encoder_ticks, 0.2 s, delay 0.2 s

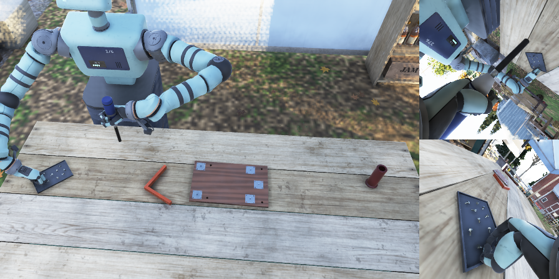R joints 44 44 -29 75 111 -87 -39, 541 -230 760, 0 0 -100, 17 99 0, 0, tips 15 33 90, 16 44 91, 6 37 59. L joints 79 80 -64 113 -23 43 -1, 489 87 1091, 62 -77 -16, 78 61 15, 0, tips 30 -54 86, 16 -30 63, 5 -28 61. Torso joints 206. Base. Camera 1201 517 1905, -63 -5 -77, -7 100 0
2551,2547,1723,2896,3311,1060,1606,0,15,33,90,16,44,91,6,37,59,2943,2953,1322,3337,1784,2543,2037,0,30,-54,86,16,-30,63,5,-28,61,206,0,0,2048

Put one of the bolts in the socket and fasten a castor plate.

2528,2558,1736,2943,3280,1090,1600,0,15,35,89,16,42,90,6,37,57,2947,2954,1320,3337,1782,2544,2042,0,27,-64,80,17,-37,42,5,-37,46,206,0,0,2048
